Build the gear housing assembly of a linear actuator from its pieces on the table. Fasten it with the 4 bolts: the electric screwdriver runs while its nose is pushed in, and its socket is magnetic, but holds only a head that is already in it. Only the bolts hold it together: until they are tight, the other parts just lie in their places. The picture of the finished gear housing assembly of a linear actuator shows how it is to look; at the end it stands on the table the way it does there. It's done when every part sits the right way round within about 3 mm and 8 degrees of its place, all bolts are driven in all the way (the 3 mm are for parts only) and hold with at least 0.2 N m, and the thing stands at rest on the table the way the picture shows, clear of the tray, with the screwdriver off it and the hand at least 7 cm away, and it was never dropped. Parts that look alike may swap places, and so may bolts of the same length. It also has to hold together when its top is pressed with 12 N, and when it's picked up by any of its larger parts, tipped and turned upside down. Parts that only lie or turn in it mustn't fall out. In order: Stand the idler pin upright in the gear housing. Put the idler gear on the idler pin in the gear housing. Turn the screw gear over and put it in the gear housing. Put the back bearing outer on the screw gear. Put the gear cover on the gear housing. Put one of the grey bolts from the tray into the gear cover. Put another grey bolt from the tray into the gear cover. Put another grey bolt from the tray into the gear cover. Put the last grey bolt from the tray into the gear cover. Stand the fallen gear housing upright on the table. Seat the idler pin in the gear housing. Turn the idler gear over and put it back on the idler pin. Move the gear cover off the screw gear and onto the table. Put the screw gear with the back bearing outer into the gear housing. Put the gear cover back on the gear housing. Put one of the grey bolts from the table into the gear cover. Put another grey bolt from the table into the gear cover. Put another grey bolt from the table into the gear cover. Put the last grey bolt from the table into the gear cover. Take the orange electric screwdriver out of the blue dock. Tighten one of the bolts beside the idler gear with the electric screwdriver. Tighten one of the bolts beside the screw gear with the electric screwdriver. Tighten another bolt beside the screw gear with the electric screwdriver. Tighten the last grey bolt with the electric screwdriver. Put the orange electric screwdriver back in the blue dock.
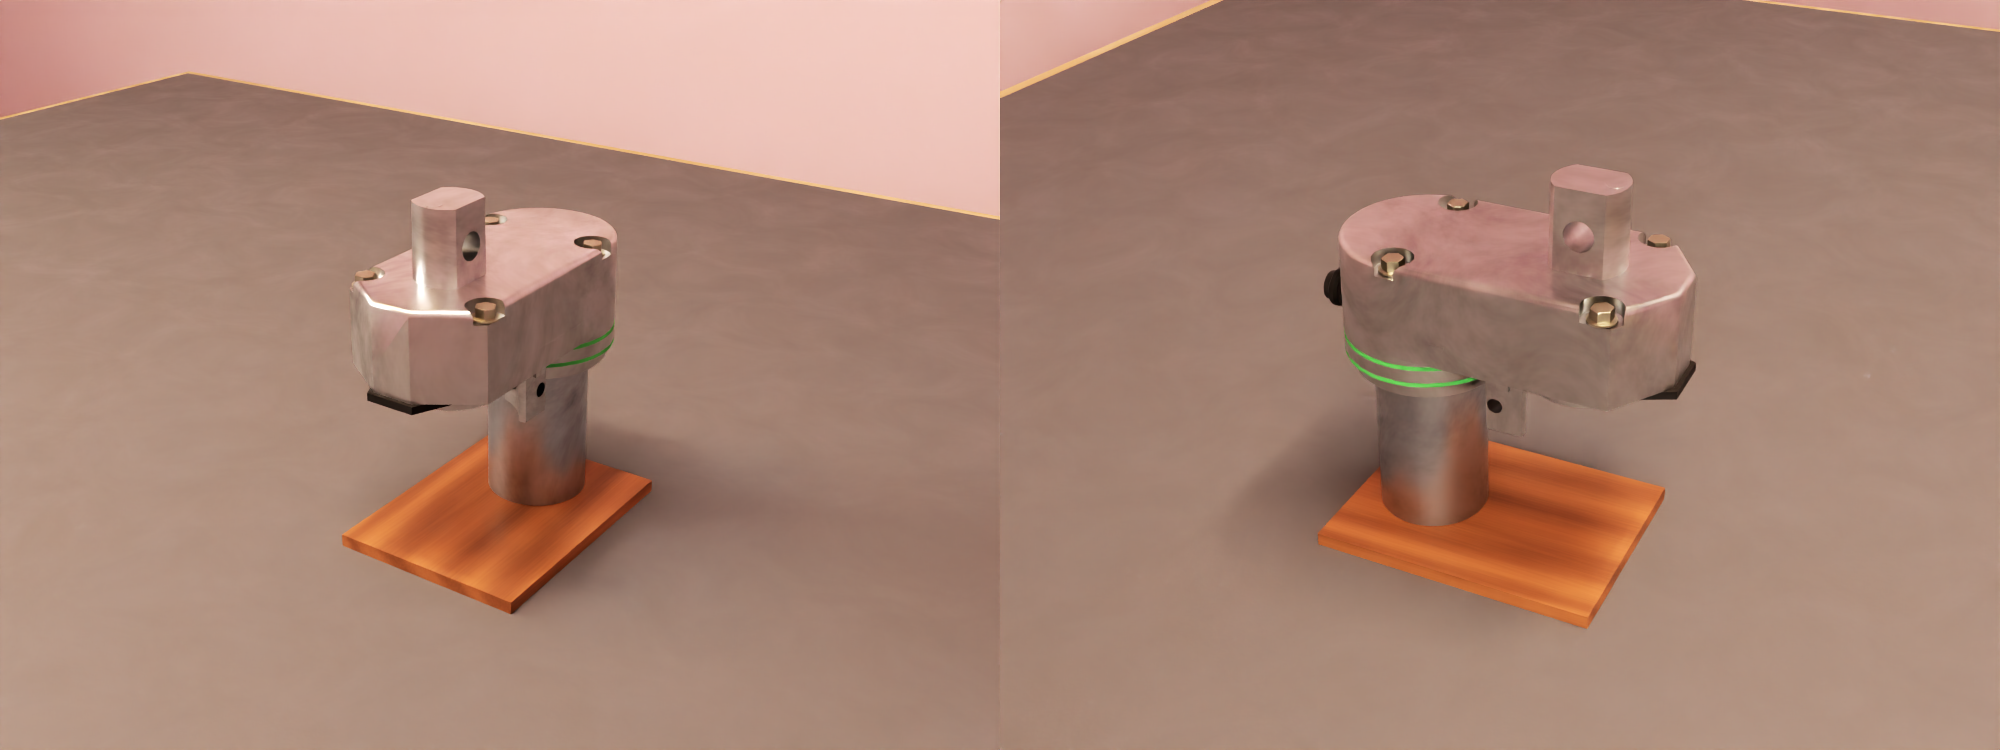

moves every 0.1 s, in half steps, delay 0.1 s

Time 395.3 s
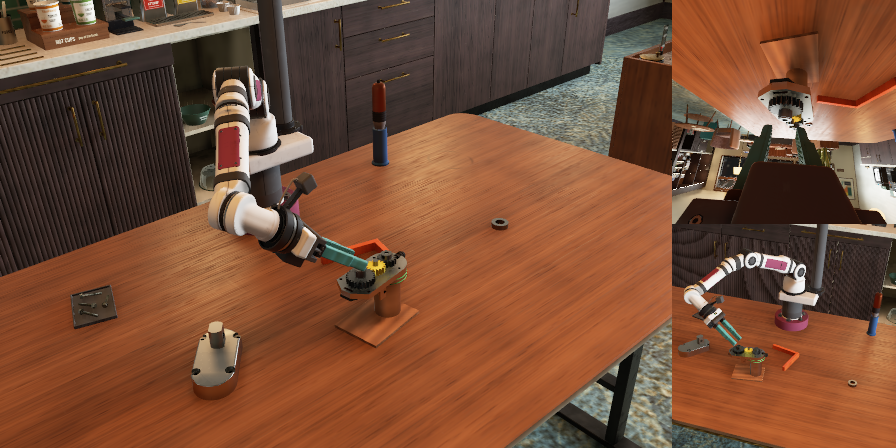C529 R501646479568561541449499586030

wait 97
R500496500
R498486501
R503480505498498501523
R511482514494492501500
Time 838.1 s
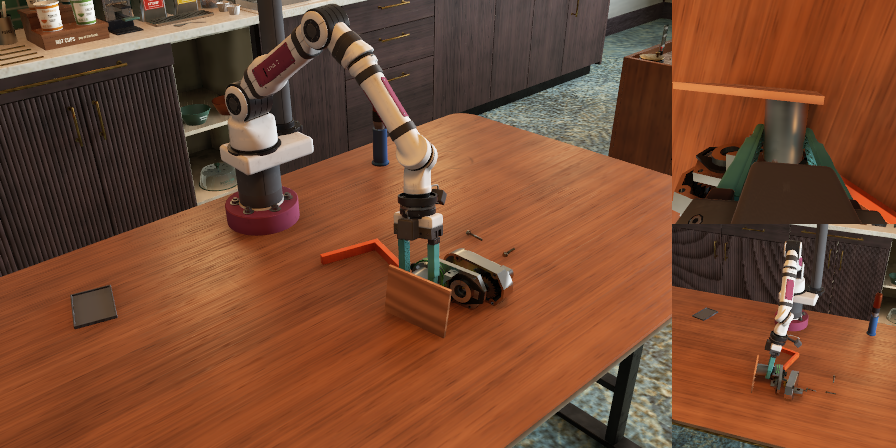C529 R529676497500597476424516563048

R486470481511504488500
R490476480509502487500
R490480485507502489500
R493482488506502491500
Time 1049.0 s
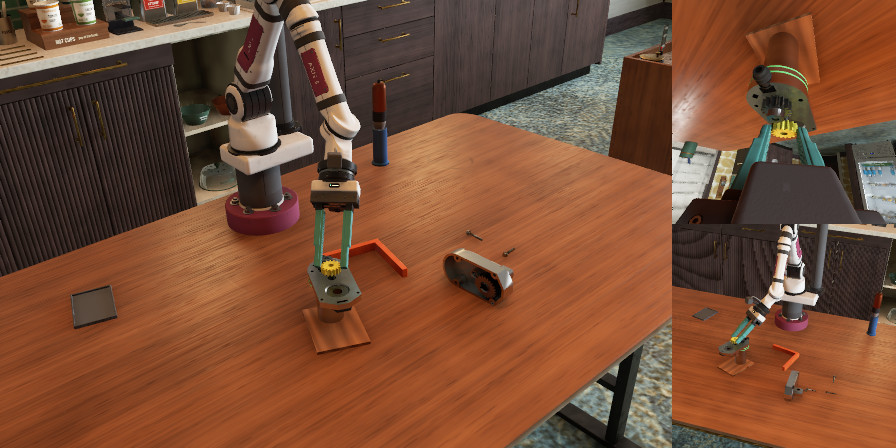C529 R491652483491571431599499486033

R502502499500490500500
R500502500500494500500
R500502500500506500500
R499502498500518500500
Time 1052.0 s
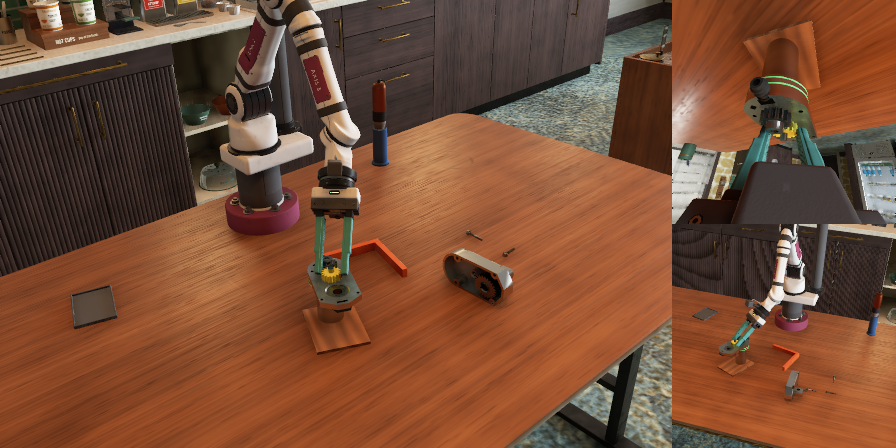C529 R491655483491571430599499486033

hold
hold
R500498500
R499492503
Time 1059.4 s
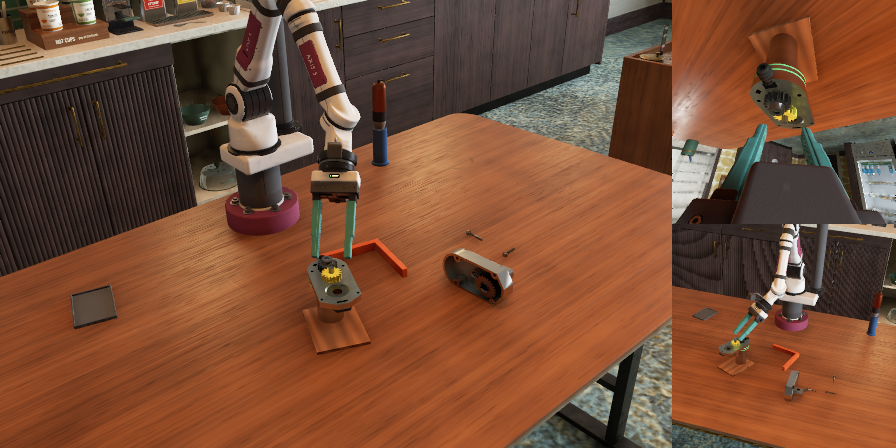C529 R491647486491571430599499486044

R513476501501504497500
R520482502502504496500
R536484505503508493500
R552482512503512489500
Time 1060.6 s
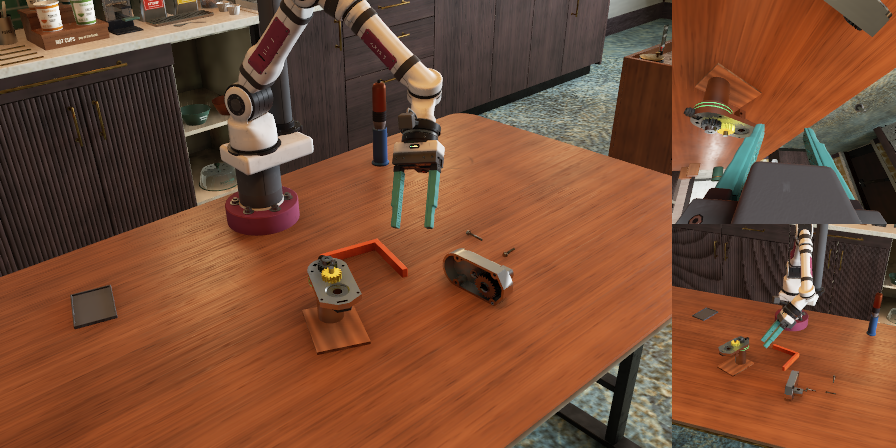C529 R528641495485576436587479455050

R594528538495522484500
R593530539495522484500
R591538540496522486500
R587546540496520486500
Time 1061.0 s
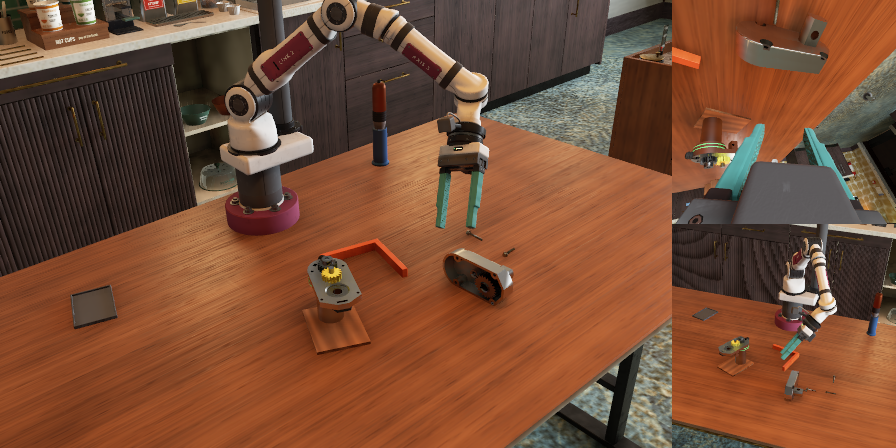C529 R546646502482576437577471443050

R579550540494518487500
R567550536493516488500
R552544526494512490500
R538538516496508493500
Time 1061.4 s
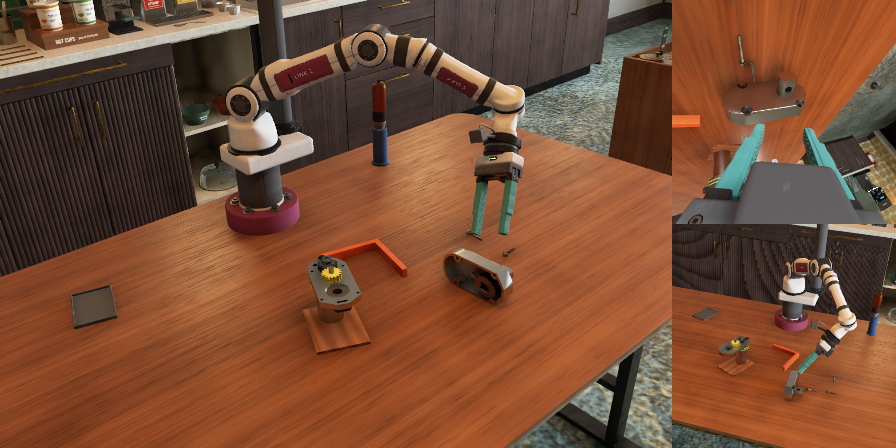C529 R565656512478575438564462433050

R525534503497506495500
R512534493
R504528488
R501520490
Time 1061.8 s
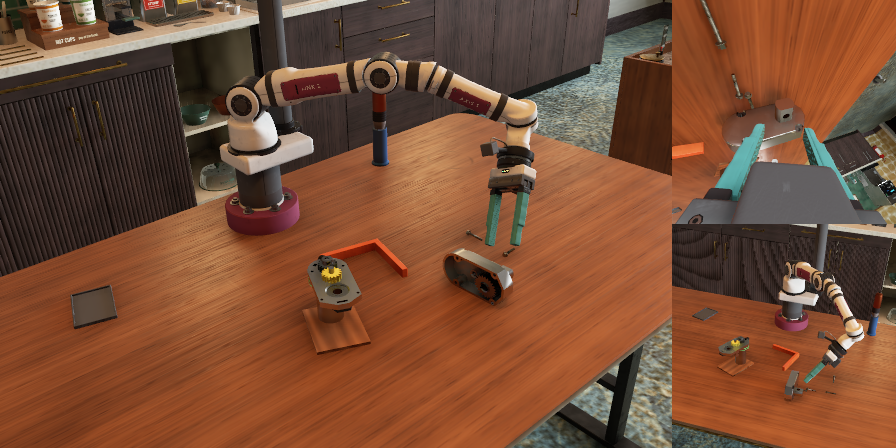C529 R570664514477575437559459430050

R500510493
hold
hold
hold
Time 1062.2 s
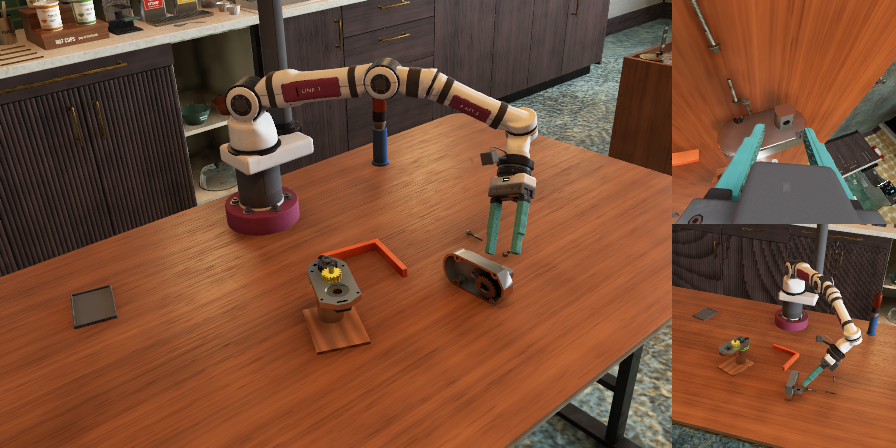C529 R570667512478575437559459431050

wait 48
R500506496
R497516488
R494526480
R494534475
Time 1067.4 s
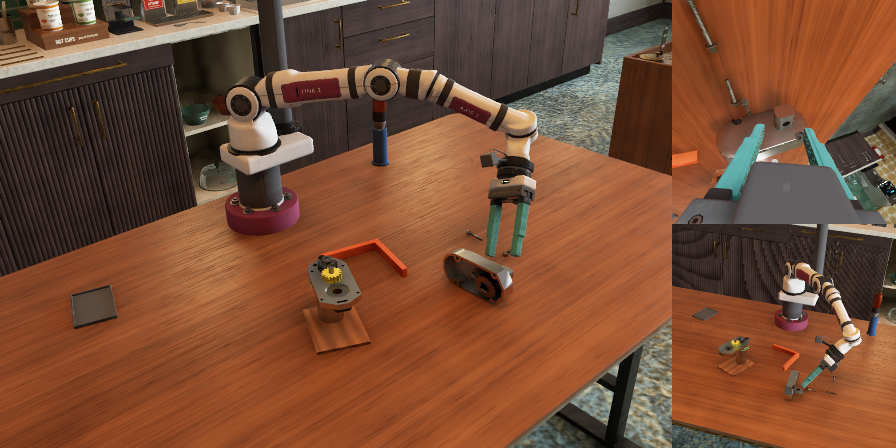C529 R570667511478575437559459431050

R495532477
R497526483
R498516489
R499512491
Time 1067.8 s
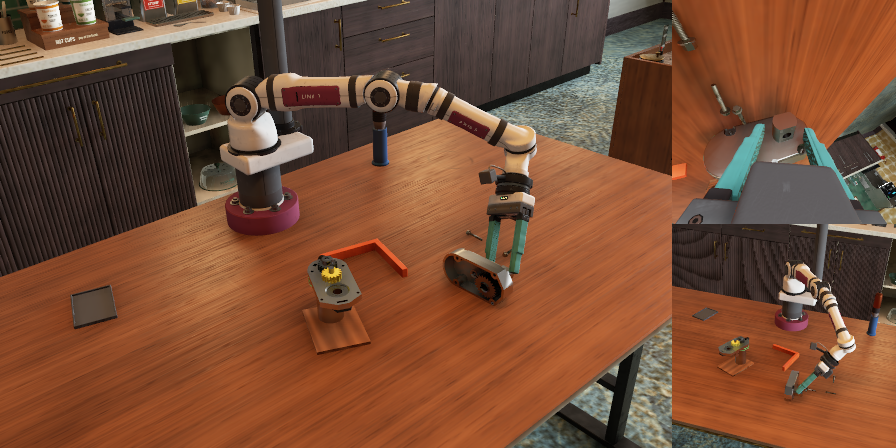C529 R569674507478575437559459430050

hold
R500504496
R499502498500500500460
R499500498500500500460
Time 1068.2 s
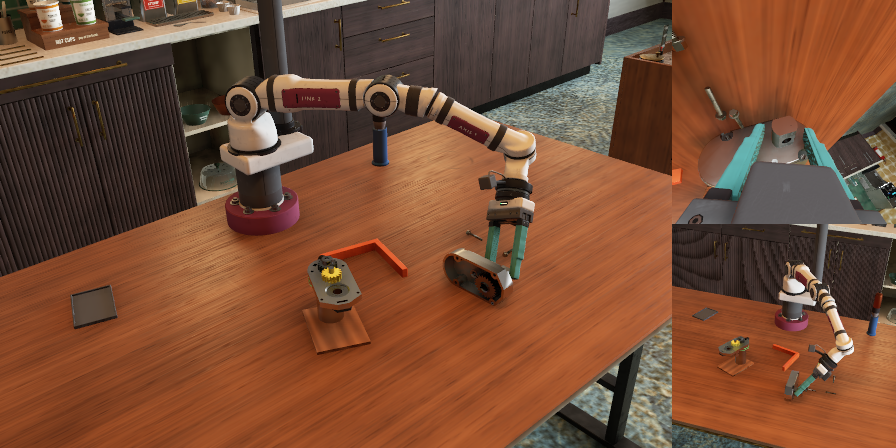C529 R569676505478575437559459431050

R500500500500500500460
R500500500500500500469
hold
hold
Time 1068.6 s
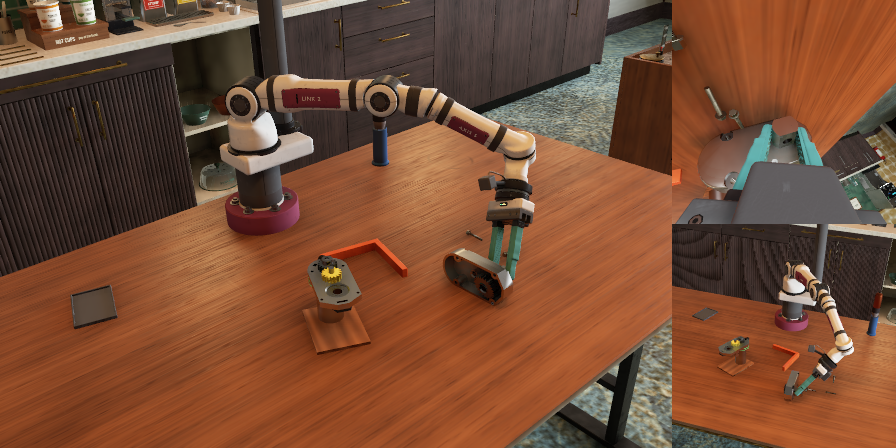C529 R568676505478575437559459430030

hold
hold
hold
hold
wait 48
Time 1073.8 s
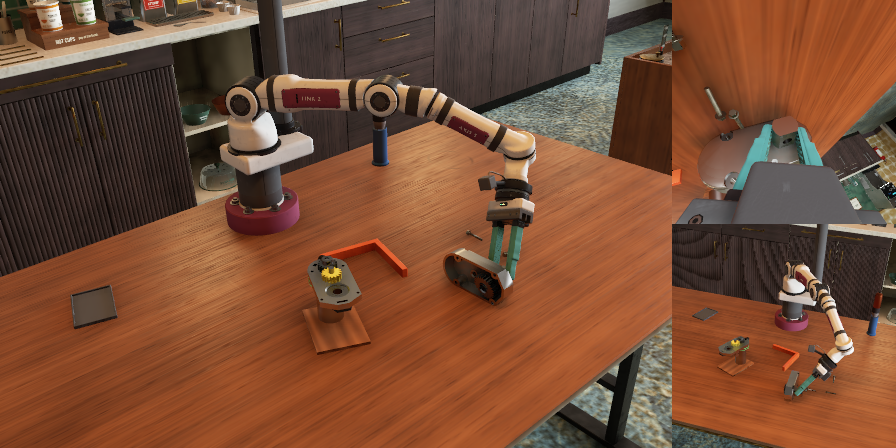C529 R568676505478575437559459430030

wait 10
R500498500502500499500
R499496498502500496500
R498494497508500490500
R495490496514500484500
R491488494519500478500
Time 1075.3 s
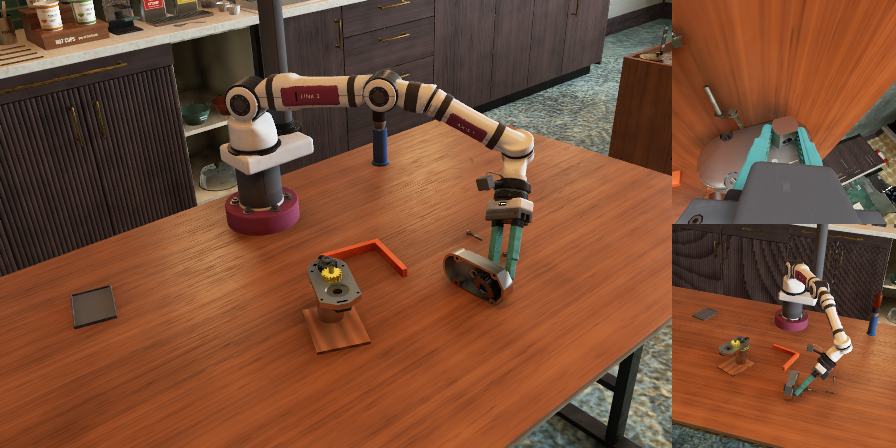C529 R568676505480576438558458430030

R489486493525500472500
R487482491526500470500
R487484491526500470500
R487486491529500470500
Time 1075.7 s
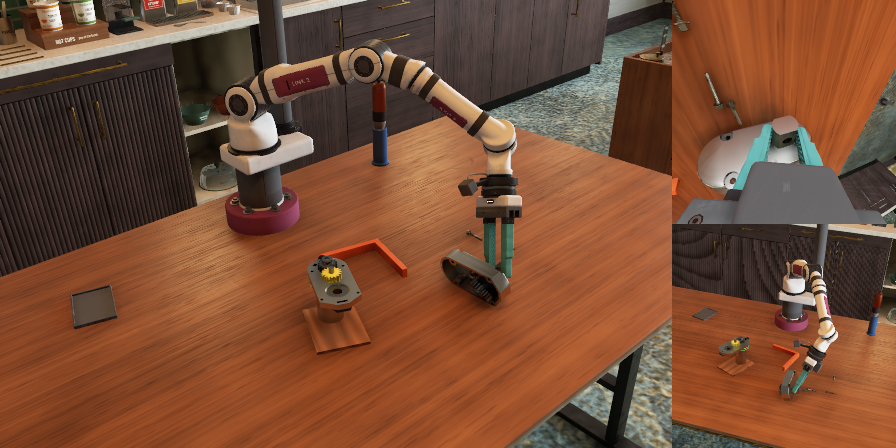C529 R567674504495587451550460423030

R485490491529500470500
R484490489528500469500
R485490488526500470500
R485492488525500472500
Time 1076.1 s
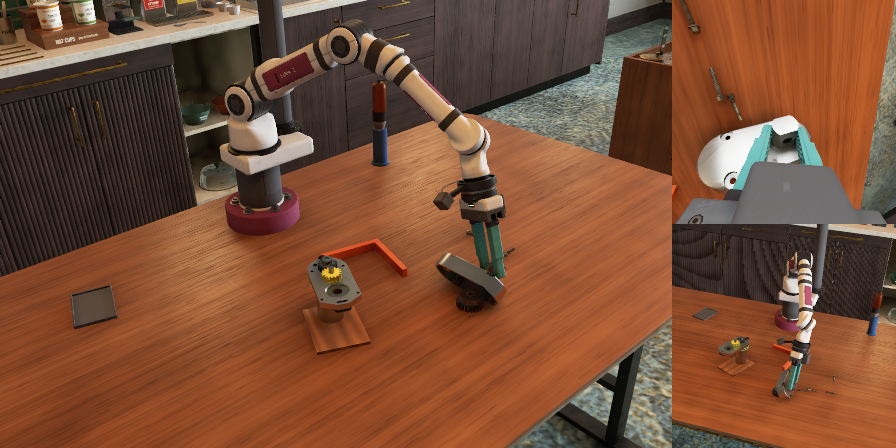C529 R564671501519594471540466415030

R487494487523498473500
R487498487523498473500
R487498487525500472500
R486498490527500471500
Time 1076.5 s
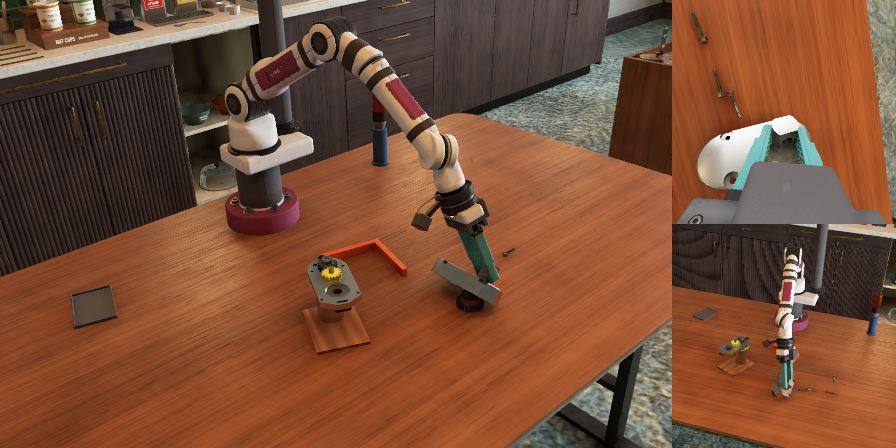C529 R561670498538591488534473410030

R486498490528500469500
R486500490528498469500
R488502489526498470500
R488504489522500472500
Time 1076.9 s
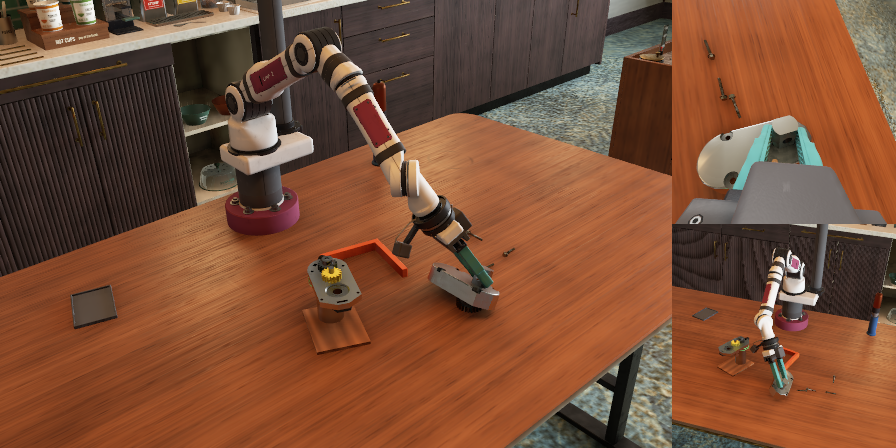C529 R558670496556583502529483406030

R489506490518500477500
R492508491514500482500
R493506493513500483500
R496506493510500486500
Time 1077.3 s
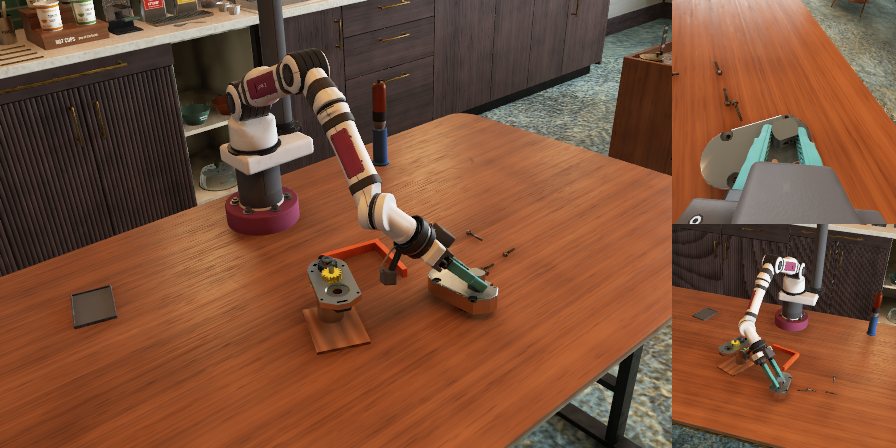C529 R555670494572568516527495404030

R497508495507500489500
R499508498504500491500
R501508497503500493500
R501508497502498496500
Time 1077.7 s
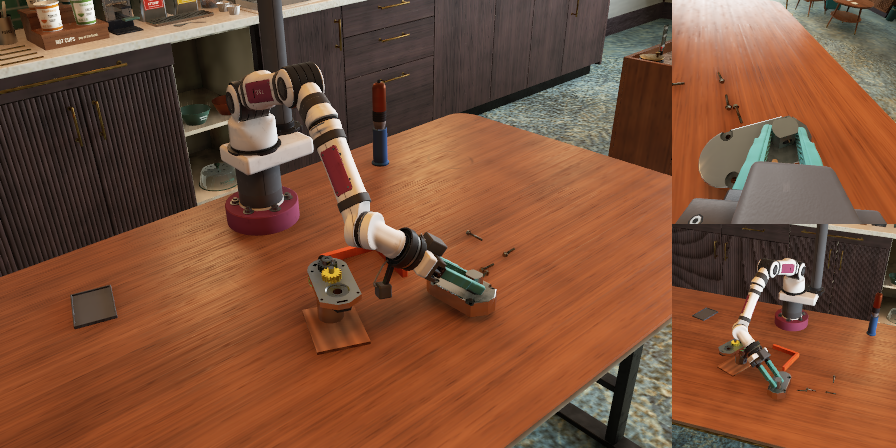C529 R554670493578559520526499403030

R499508498502498496500
R499510498501500497500
hold
hold
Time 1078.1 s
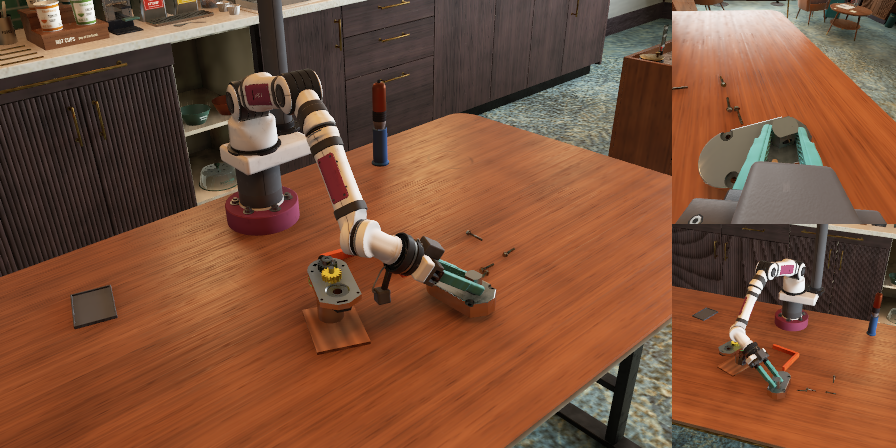C529 R554670492580556523526501404030

hold
hold
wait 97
R503508501
R503506501
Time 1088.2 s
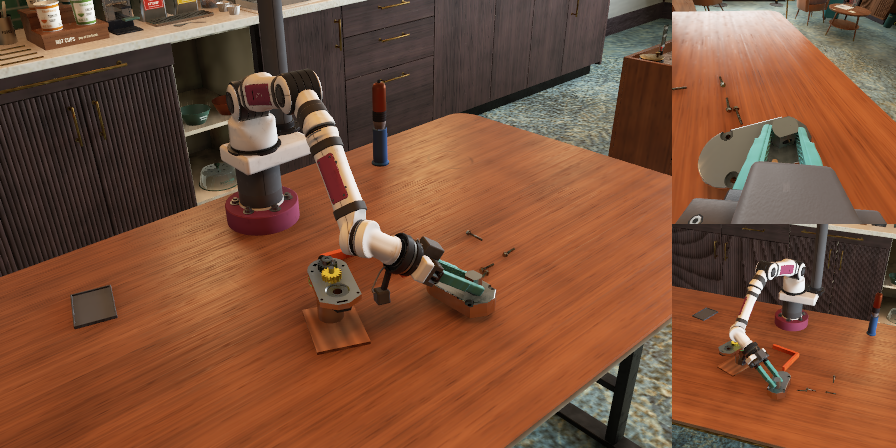C529 R554670492580556522526501403030

R503502501
R501498502
R501492502
R501486502
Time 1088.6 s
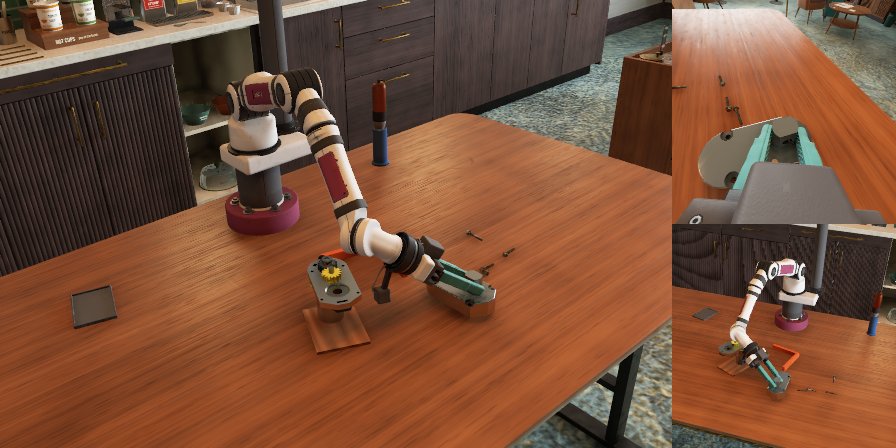C529 R554670492580557522526500403030

R502482499
R502480499
R501476502
R499474503
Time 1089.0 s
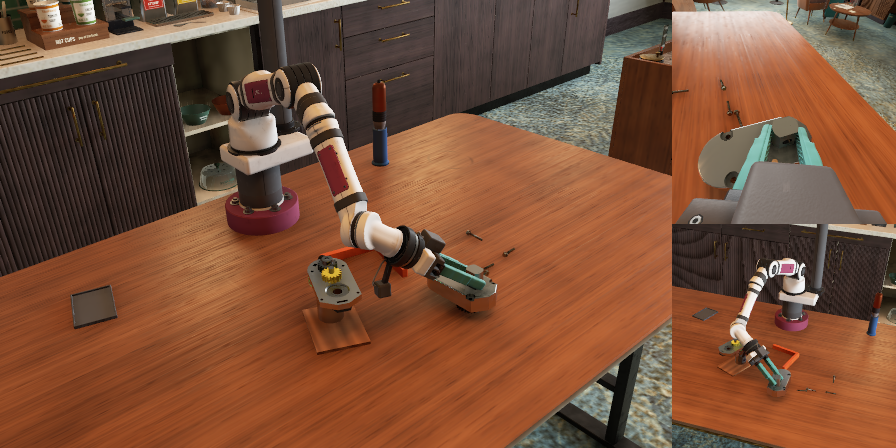C529 R554667492580557522526500404030

R499474503
R500472500
R500476500
R502480499
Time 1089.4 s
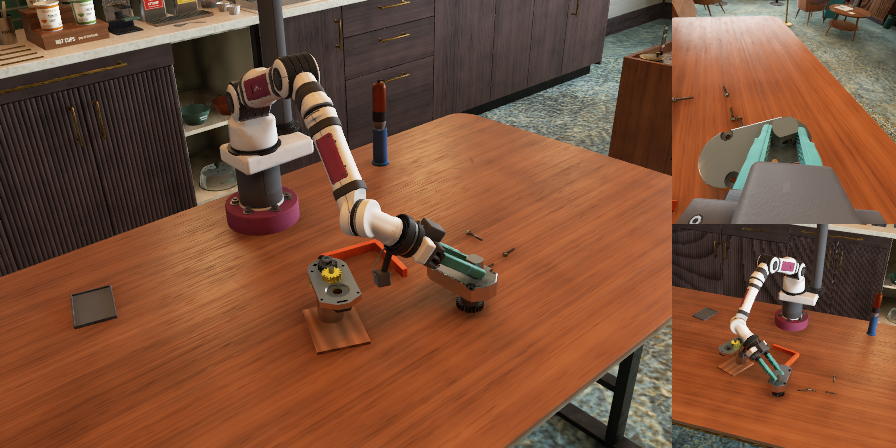C529 R554661493580557522526500403030

R502486499
R500490500
hold
hold
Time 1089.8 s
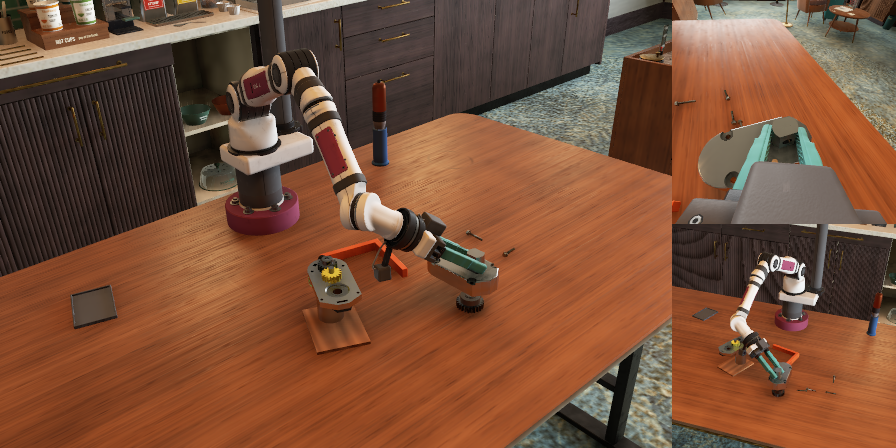C529 R554658492580557522526500404030

R500498500
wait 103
R499496498
R497486499
R498480501
R500482504500498500500
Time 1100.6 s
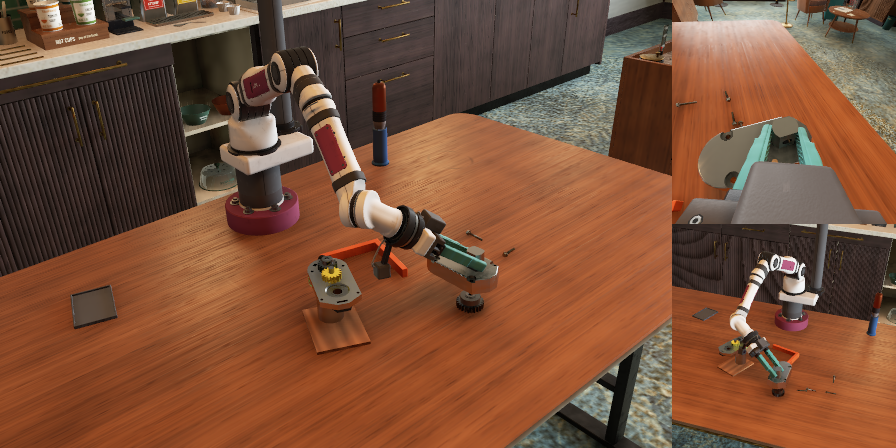C529 R554657492580556522526500404030

R504488514500496500500
R509496525500494500500
R514504541501490502500
R519510564501482502500
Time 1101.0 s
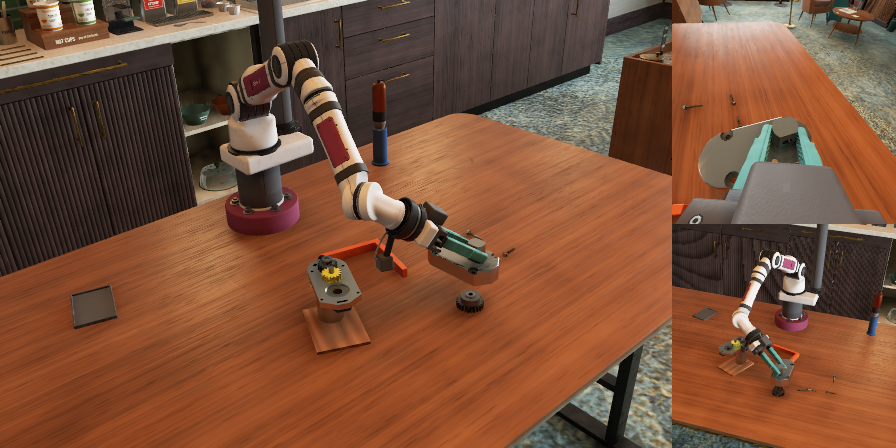C529 R555655496579557524529500404030

R524512584500478500500
R532514596500474500500
R533512602501472502500
R533512605501472502500
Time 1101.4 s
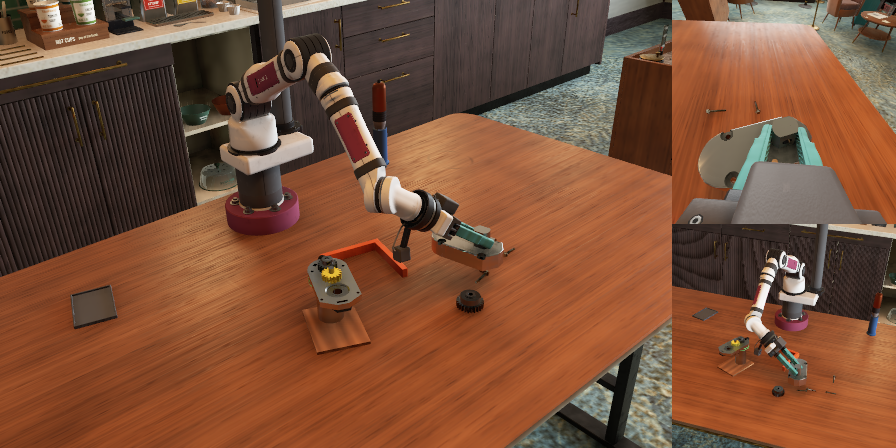C529 R561658514573558536544500410030

R532512607501472502500
R532512607500472500500
R533514605500472500500
R533516605498472501500
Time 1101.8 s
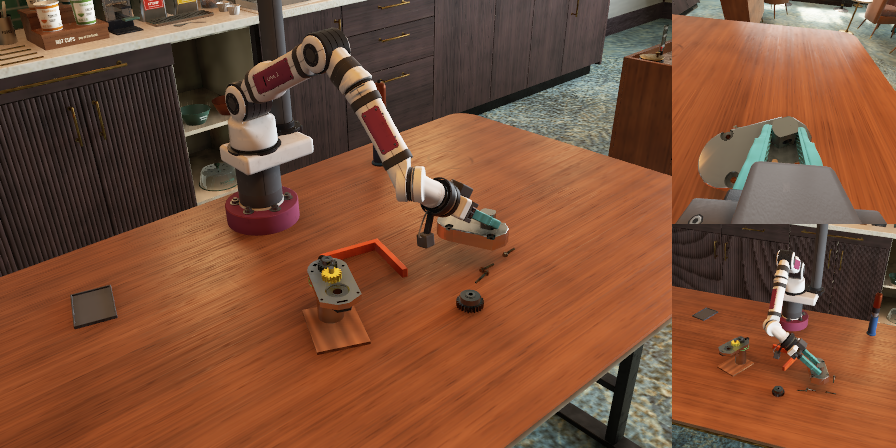C529 R568661536565558549561500421030

R531516606499472503500
R530514604501472502500
R529514600500474500500
R526514590500476500500
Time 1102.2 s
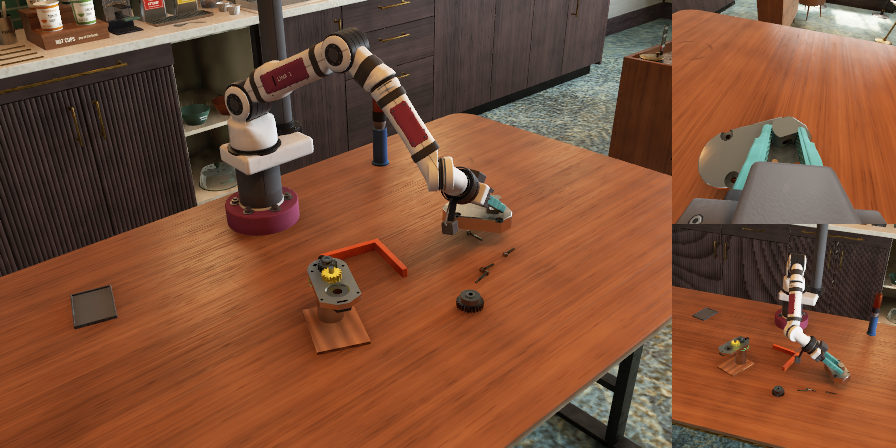C529 R575664557553559561576500435030

R521510579500478500500
R516508563500482500500
R514506545500488500500
R509508530500492500500
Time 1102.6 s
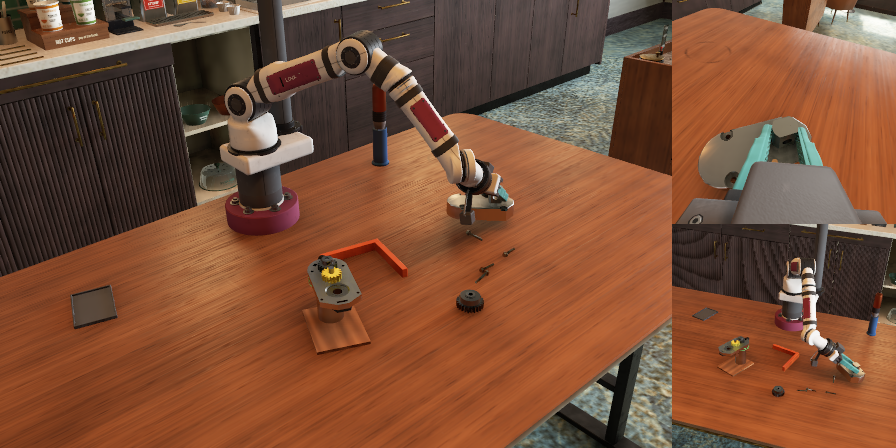C529 R579667571544560567584500445030

R506512517500496500500
R504516510
R502518503
R502514499
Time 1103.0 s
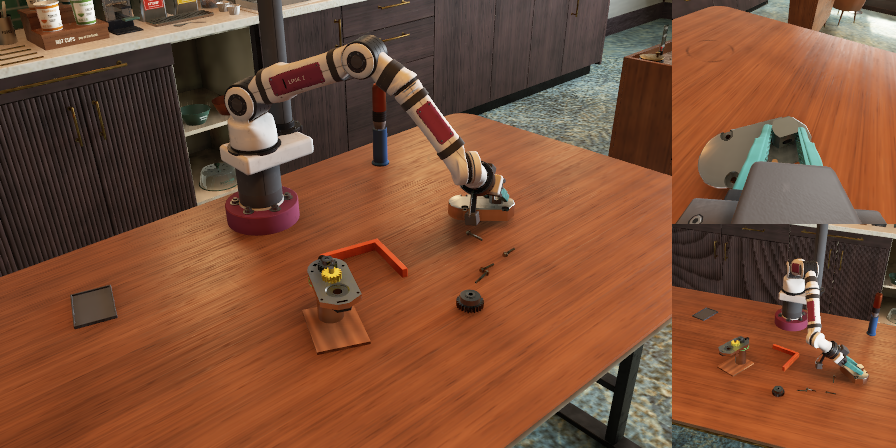C529 R581669576541560568586500448030

R501510497
R499506498
R500504500
R500502500
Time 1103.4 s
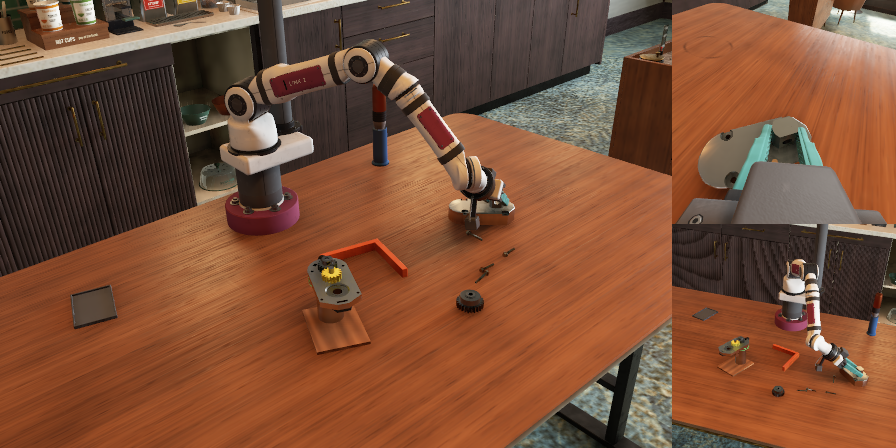C529 R581672576542560568586500448030

R500502500
hold
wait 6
R500498500501500502516
R500500500
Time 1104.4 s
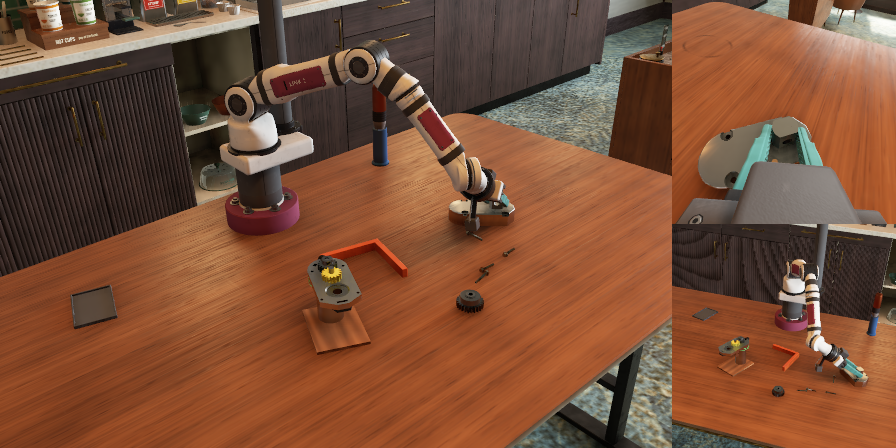C529 R581673576542560568586500448030

R500500500500500500500
hold
hold
R496498498
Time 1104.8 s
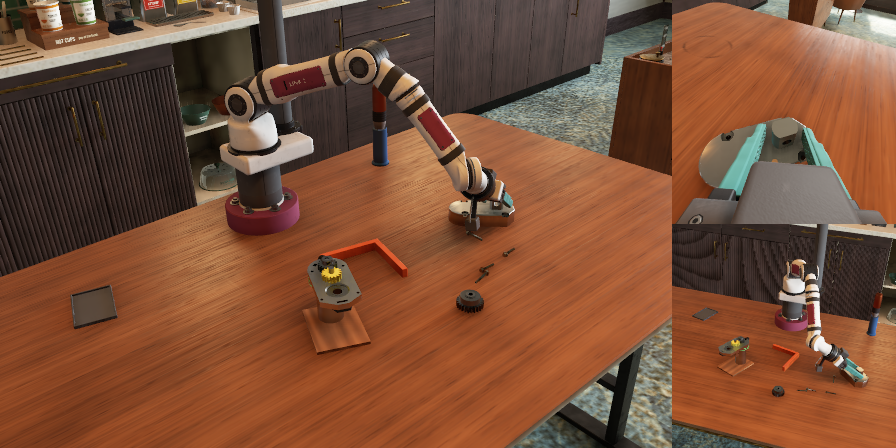C529 R581673576541560568586500448046

R494492494
R492482486
R490472476
R487466472
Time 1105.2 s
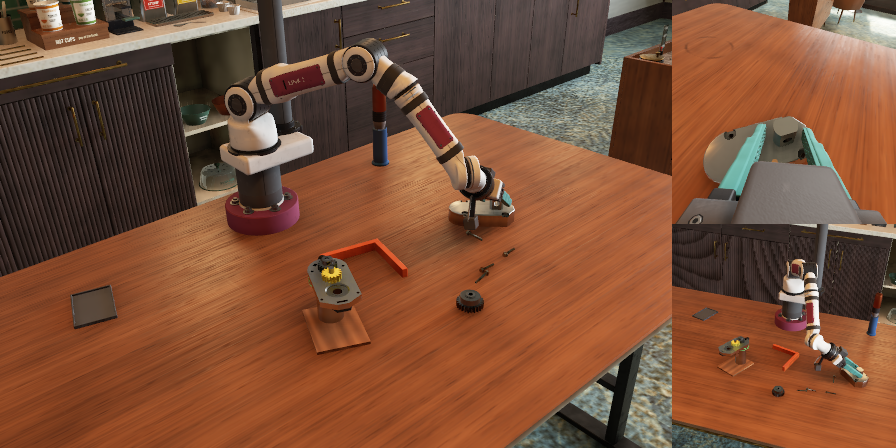C529 R580671575542560568585500448046

R487468475
R489474483
R494484490
R499492494
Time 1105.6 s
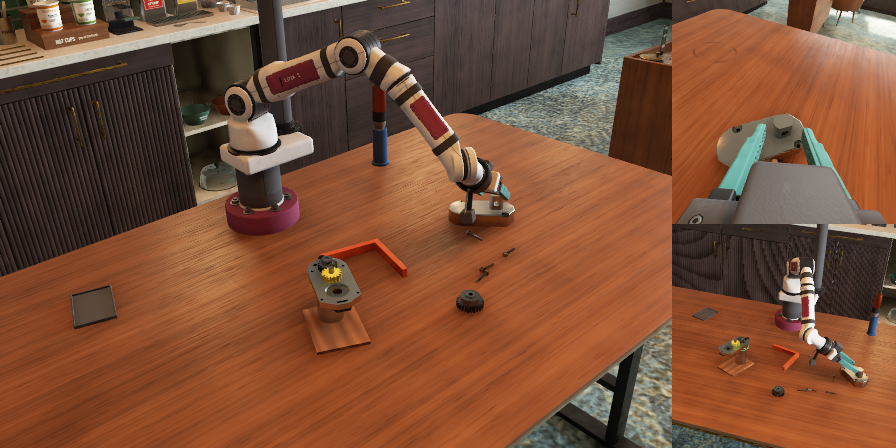C529 R577664570542560568585500448046

R501496497
hold
hold
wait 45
R499492498
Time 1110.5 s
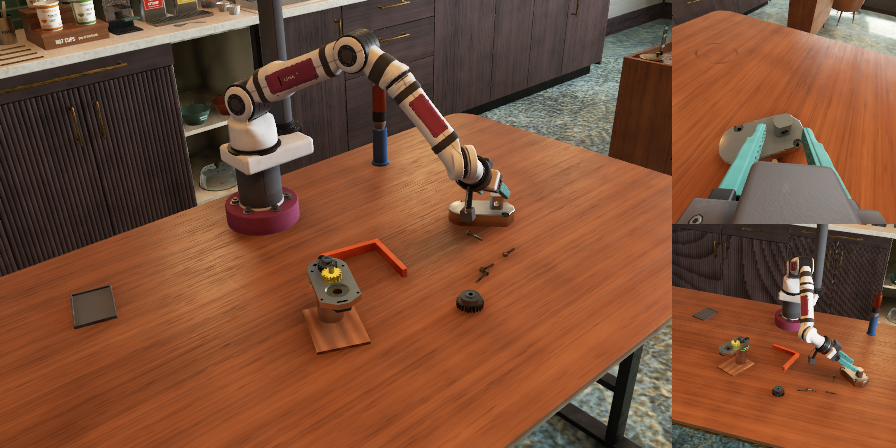C529 R577663569541560568586500448046

R499484498498500501518
R496484490497502502500
R492492479493504504500
R487500456487508506500
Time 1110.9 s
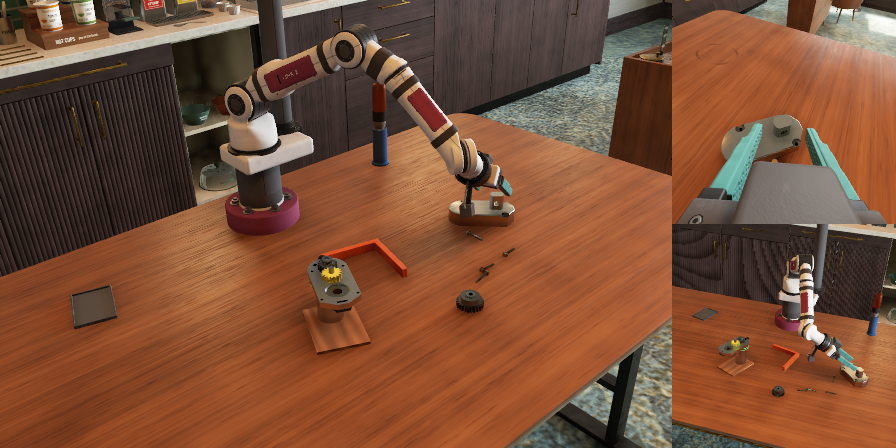C529 R576661567541562567585500447063

R482506433480510510500
R475510412475514516500
R471514400469516519500
R469512394469518522500
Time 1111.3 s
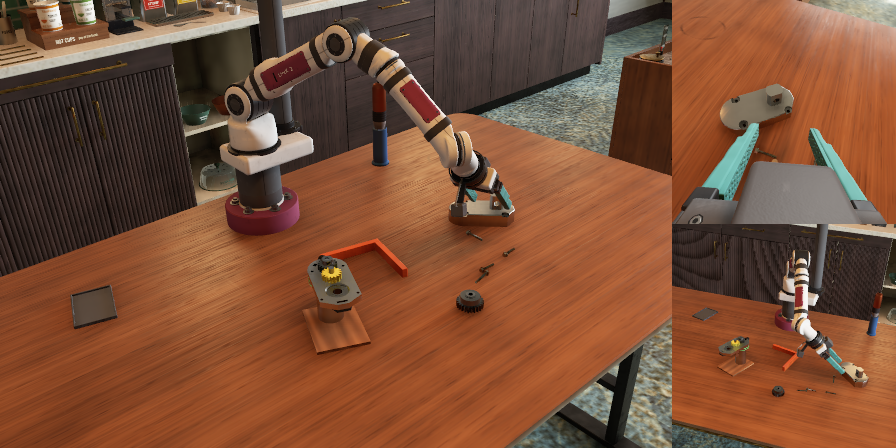C529 R572662553541574554580499441064

R470508391469518522500
R470506391468518525500
R469508394469518526500
R466508394472520527500
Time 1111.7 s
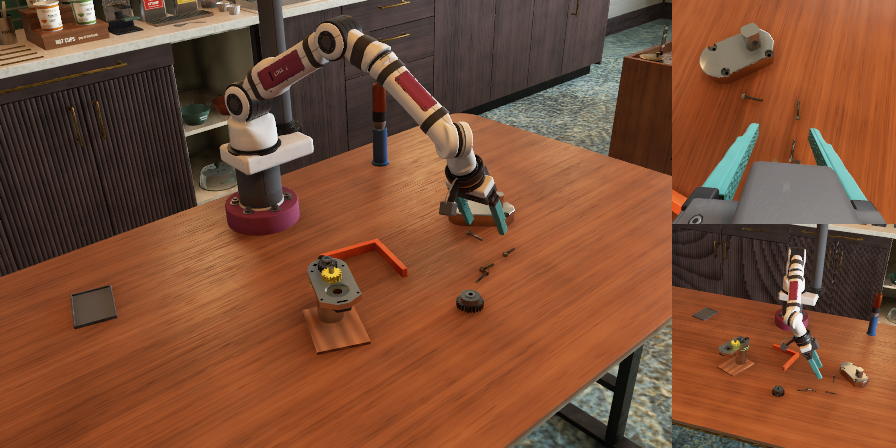C529 R566664534534587535574498433064

R464508393473518529500
R465506395473518529500
R464506397476518529500
R467504414481516526500
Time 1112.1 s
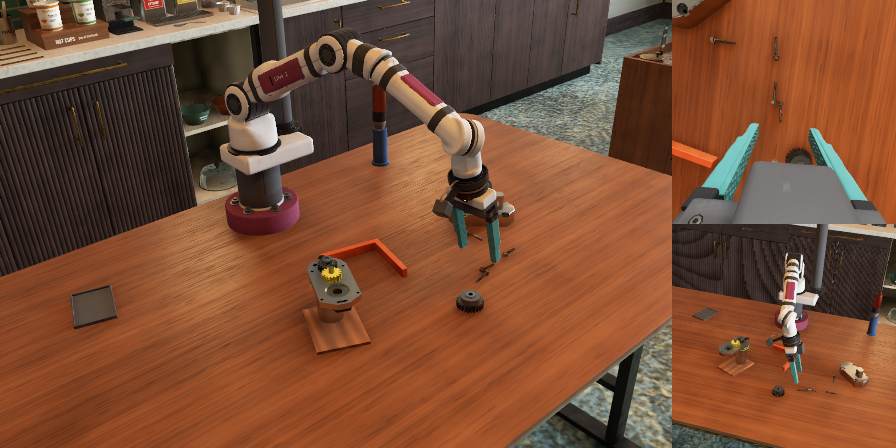C529 R558665510517598512564499423064

R472502433485512521500
R480504449488508515500
R485510465491506513500
R492520479494504509500
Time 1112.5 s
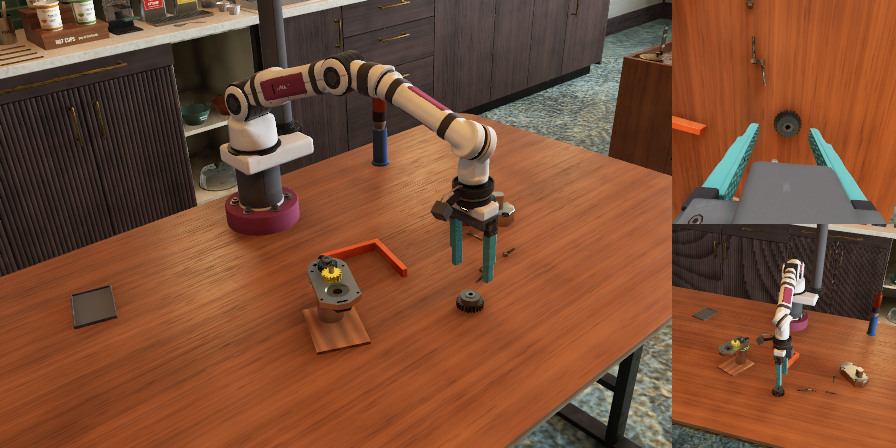C529 R553666497504600503558500418064

R496528490
R500528496
R500522500
R500514500
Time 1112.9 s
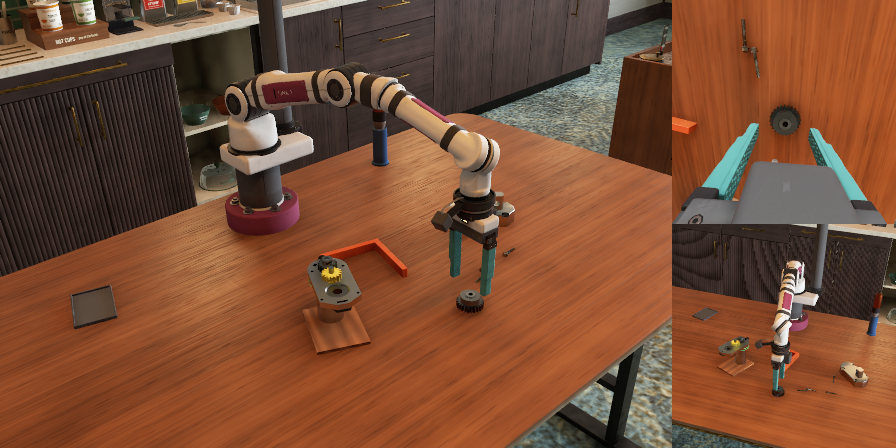C529 R552671495501600501557500418064

hold
hold
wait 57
R500502500
R502510499
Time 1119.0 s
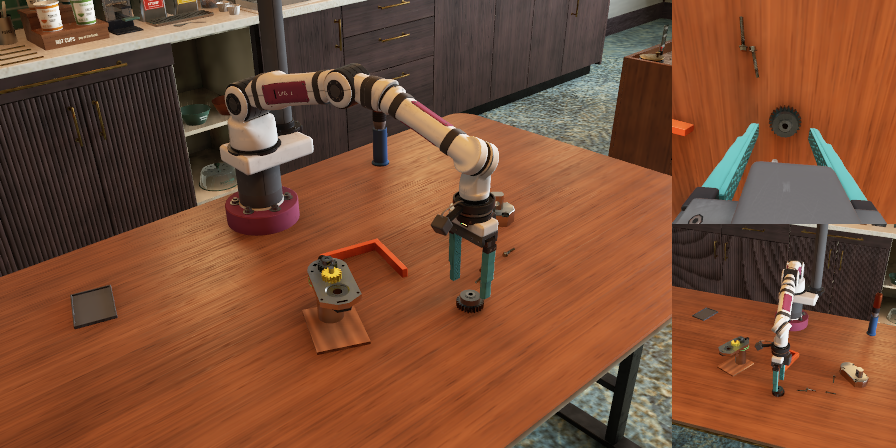C529 R552672495501600500557500418064

R503520498
R503528498
R502528499
R501526502
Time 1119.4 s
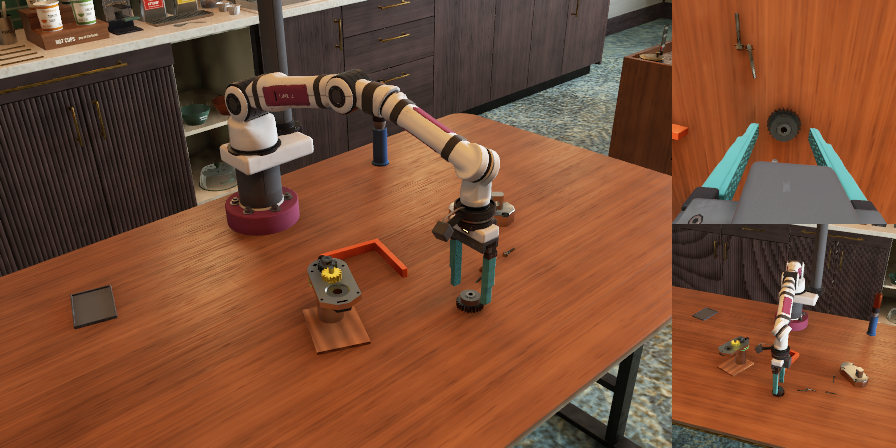C529 R553675495501600501557500418064

R501518502
R500514500
R501510497
R501506497
